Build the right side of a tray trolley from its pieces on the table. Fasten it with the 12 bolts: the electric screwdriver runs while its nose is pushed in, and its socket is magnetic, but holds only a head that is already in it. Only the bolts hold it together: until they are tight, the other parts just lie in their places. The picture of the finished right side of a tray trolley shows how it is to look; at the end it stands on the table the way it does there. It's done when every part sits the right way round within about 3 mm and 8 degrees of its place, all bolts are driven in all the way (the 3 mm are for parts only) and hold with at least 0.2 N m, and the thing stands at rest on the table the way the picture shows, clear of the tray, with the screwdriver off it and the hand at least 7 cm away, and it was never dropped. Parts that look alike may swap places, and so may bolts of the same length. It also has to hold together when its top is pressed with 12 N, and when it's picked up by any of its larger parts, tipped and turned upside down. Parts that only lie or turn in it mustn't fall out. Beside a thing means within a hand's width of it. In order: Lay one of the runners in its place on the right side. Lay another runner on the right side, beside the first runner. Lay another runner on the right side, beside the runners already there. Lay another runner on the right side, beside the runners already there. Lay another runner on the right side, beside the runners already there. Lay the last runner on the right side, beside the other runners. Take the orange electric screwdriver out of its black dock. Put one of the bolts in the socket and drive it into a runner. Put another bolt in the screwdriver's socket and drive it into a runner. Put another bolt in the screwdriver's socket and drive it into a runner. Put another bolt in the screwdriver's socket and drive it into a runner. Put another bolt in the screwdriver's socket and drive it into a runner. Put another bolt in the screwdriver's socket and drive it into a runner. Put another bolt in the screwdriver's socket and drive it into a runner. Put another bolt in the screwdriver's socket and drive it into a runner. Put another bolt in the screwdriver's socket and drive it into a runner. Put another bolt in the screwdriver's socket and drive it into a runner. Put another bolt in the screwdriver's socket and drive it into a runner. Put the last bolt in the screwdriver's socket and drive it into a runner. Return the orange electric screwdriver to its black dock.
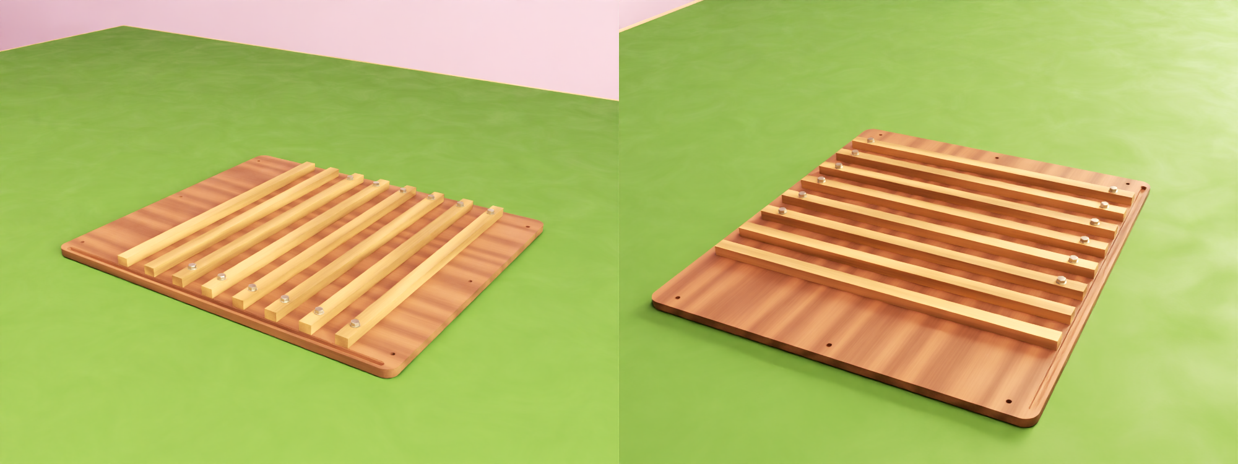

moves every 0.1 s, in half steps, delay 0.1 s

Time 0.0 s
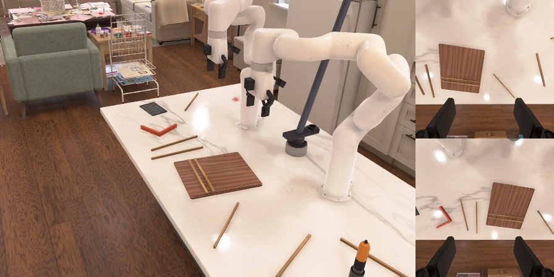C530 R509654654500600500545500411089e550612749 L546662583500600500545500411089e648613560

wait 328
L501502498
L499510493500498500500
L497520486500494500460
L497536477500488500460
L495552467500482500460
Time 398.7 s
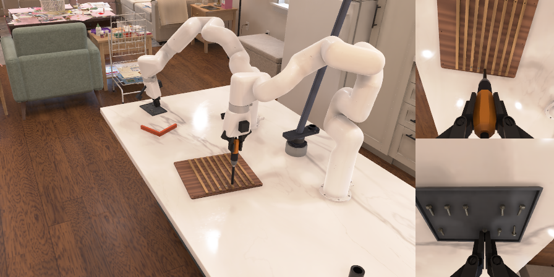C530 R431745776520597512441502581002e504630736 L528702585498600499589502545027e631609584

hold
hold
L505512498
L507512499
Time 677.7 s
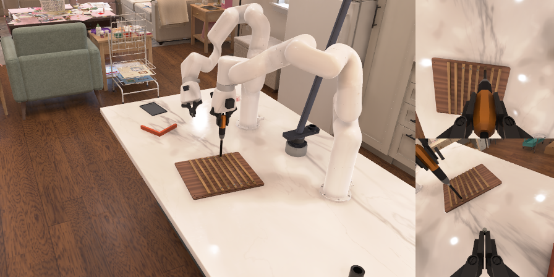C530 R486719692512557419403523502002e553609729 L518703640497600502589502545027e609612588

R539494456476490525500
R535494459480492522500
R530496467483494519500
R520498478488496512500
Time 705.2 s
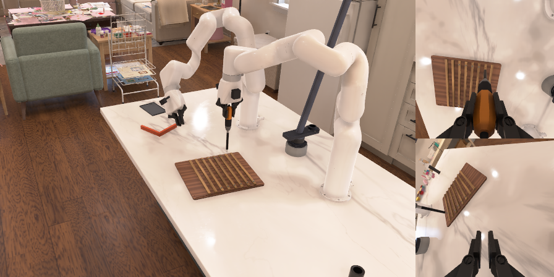C530 R467728687527563427426562526011e527614725 L524694643498600501589502545027e614611588

R456516555529550464500
R456516557529550464500
R455516559529554464500e491504511
R456514562529558464500
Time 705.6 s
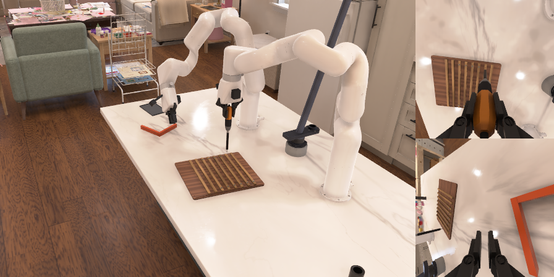C530 R457732700518573434466567565011e524616726 L524694643498600501589502545027e614611588

R456512566528562466500
R456512566525562467500
R456510570524564469500e491504511
R459508569523564471500
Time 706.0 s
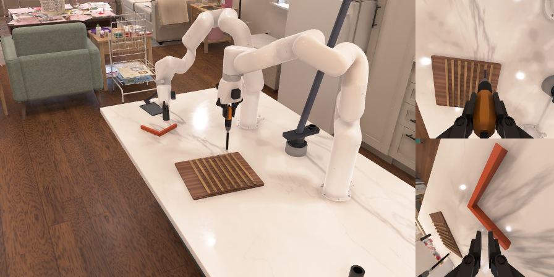C530 R449734713510581442510558581011e522616727 L524694643498600501589502545027e614611588

R458506571521566472500
R461506570519566476500e491506511
R461504575518568477500
R465502570516566479500e493504512
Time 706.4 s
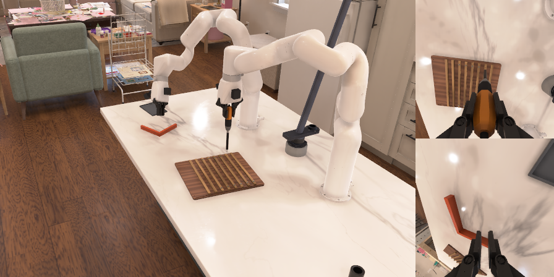C530 R440736729500588452559539571011e520618730 L524694643498600501589502545027e614611588

R467500571515568480500
R467498575514568482500
R471498568511564485500e493506512
R473498567510564487500
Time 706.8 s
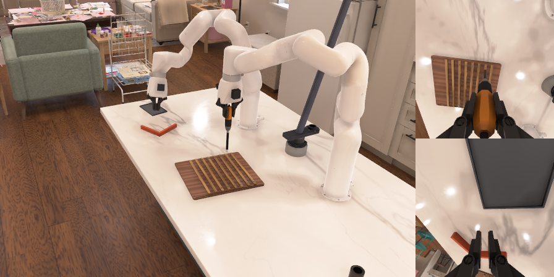C530 R433736744492593463591522536011e518619732 L524694643498600501589502545027e614611588

R474494569509564489500e494504513
R474492561508558492500
R478494560507556494500
R482494557505554493500e493504510
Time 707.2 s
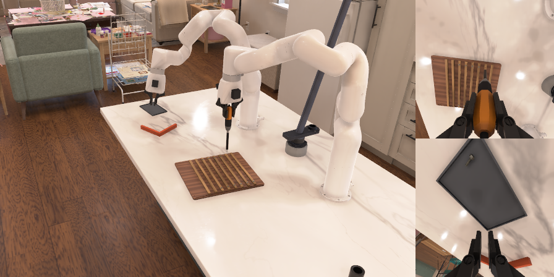C530 R427735758485595474599514493011e517620734 L524694643498600501589502545027e614611588

R482494556504550495500
R484492552503546497500e498504510
R485492544503544499500
R487492545502540501500
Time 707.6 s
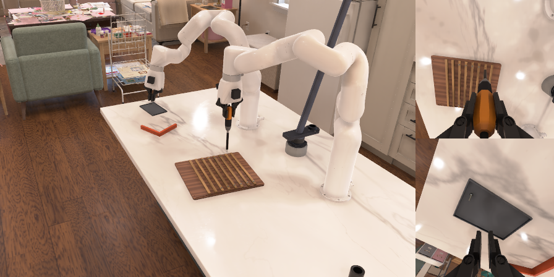C530 R424733769481597483590511458011e515621736 L524694643498600501589502545027e614611588

R490494537502534501500e497502507
R490494533502530501500
R492492529502526501500
R494494524502522501500
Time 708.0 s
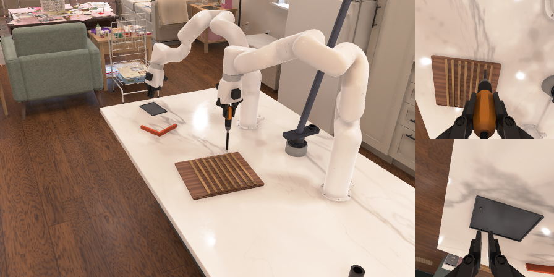C530 R421731778477597490576512436011e514622737 L524694643498600501589502545027e614611588

R496496520500518500500e501502507
R496498514500512500500
R499500508500508500500
hold
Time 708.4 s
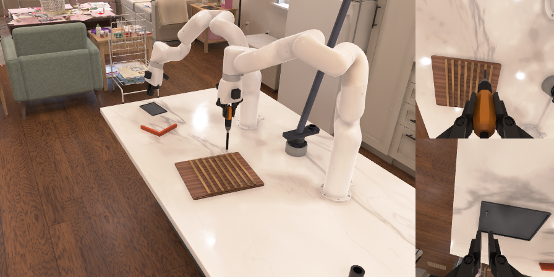C530 R421731781476597492569512429011e514622738 L524694643498600501589502545027e614611588

hold
hold
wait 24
R499510502 L501502503
R499522502500502500500 L501506503
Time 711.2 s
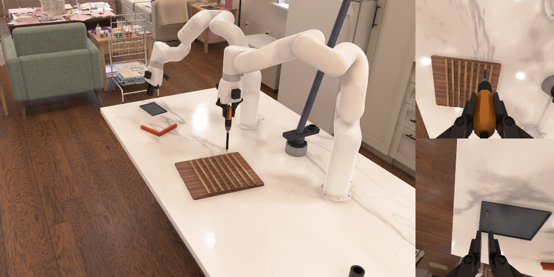C530 R421731781475597493568512428011e514622738 L524694643498600501589502545027e614611588

R500538500500504500500 L501512503
R500546500500504500500 L499516502
R502546501500504500500 L499518502
R499538502 L499516502
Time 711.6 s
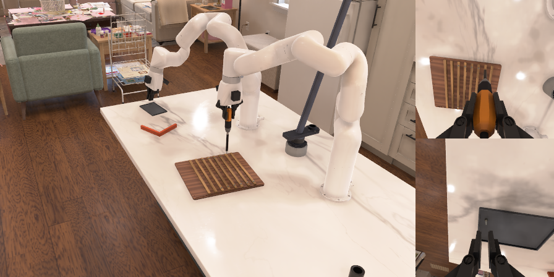C530 R421740782476597493566511426011e510626739 L524698643498600501589501545027e613611588

R498524499 L500510500
R500518500 L500506500
R500510500 L500504500
R503506497 L500506500
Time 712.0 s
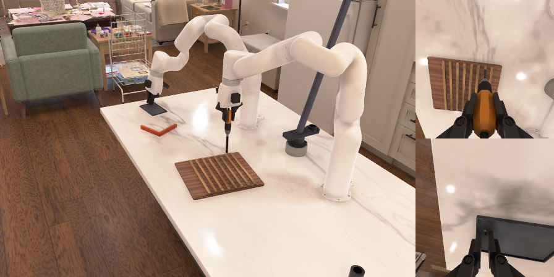C530 R421744782475597493566512426011e508627740 L524699643498600501589502545027e613611588

R506500492
R509500489
R510498487
R508498491
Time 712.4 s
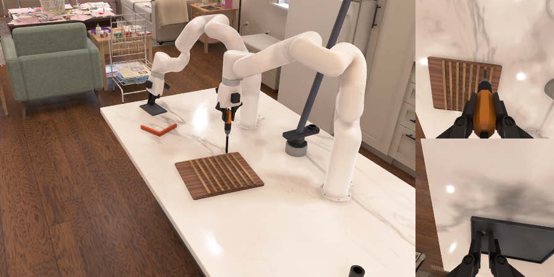C530 R422745780475597493566512426011e508627739 L524699644498600501589502545027e613611588

R507498494
R501494498500502500500
R498488499500506500500
R497486501498510499500
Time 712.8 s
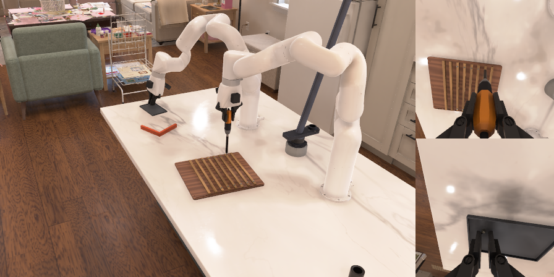C530 R423744779475597494565512425011e510626739 L524699644498600500589502545027e613611588

R495486502496518498500
R492490503495528496500
R491492500493532495500
R493494501493534497500
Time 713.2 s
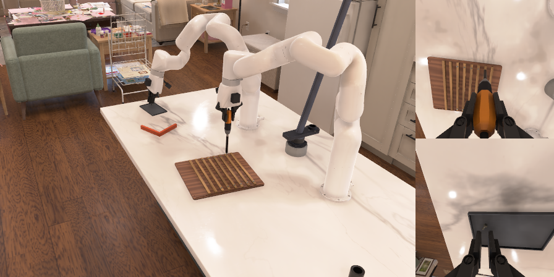C530 R422741779476597495552509415011e510625737 L524699644498600500589502545027e613611588

R494496504494534498500
R491496500495532496500
R494496499495526496500
R497498501496518498500
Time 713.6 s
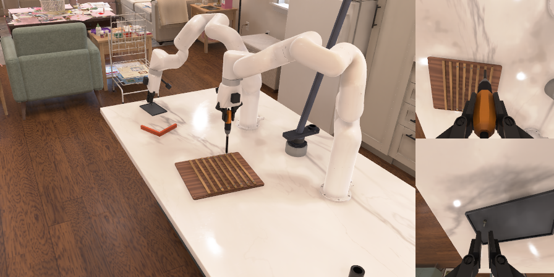C530 R420740779477597496529503404011e508626734 L524699644498600500589502545027e613611588

hold
hold
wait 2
R500498500
hold
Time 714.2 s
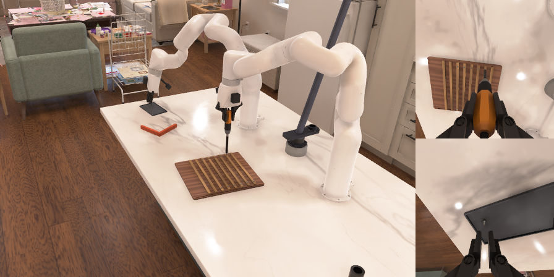C530 R420740779477597496525502403011e508626734 L524699644498600501589502545027e613611588

hold
L501504498
L501500498
L501496498
L501496498
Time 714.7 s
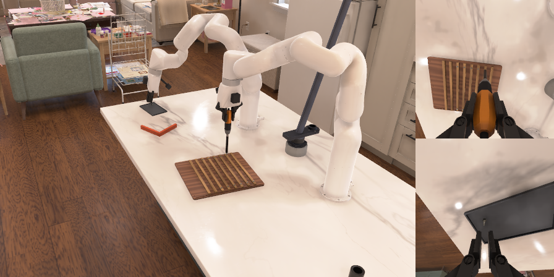C530 R420740779477597496525502403011e508626734 L524699643498600501589502545027e613611588

hold
L500498500
L500500500
L500504500
L500504500
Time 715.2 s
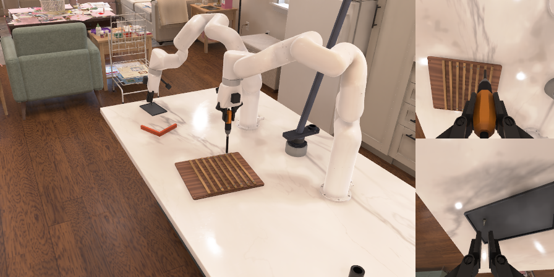C530 R420740779477597496525502403011e508626734 L524699643498600501589501545027e613611588

hold
L502500501
hold
hold
hold
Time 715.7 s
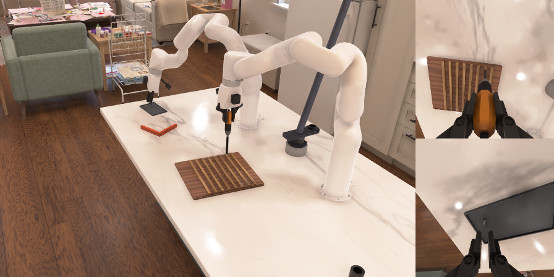C530 R420740779477597496525502403011e508626734 L524700643498600501589502545027e613611588

L500498500501500498500
hold
hold
hold
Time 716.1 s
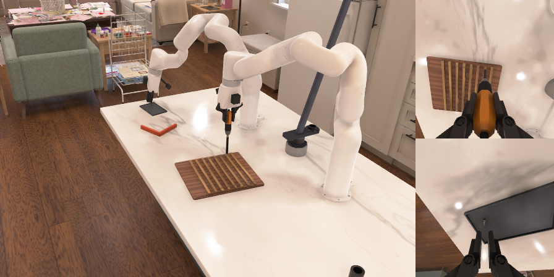C530 R420740779477597496525502403011e508626734 L524700643498600501589501545027e613611588

hold
hold
hold
hold
